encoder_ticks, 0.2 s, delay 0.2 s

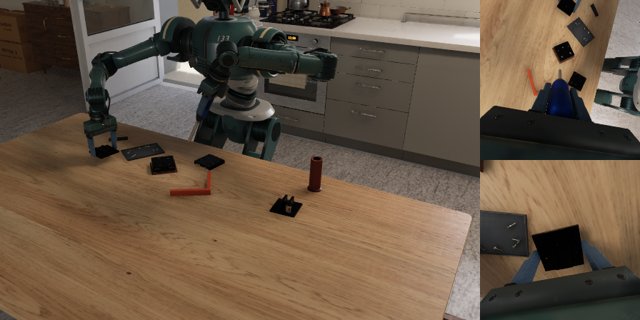R joints 65 45 -77 92 -108 85 -35, 486 -238 804, 0 -1 -100, 99 -17 1, 80. L joints 100 62 -87 109 -62 79 -33, 420 192 1034, -1 -46 -89, -99 -14 8, 35. Torso joints 360. Base. Camera 1525 1064 1551, -74 -49 -45, -55 83 0
2791,2564,1168,3095,822,3021,1653,80,3189,2758,1056,3292,1338,2952,1669,35,360,0,0,2048

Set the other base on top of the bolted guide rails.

2822,2474,1145,3154,821,3066,1571,70,3190,2759,1057,3292,1339,2953,1670,0,360,0,0,2048
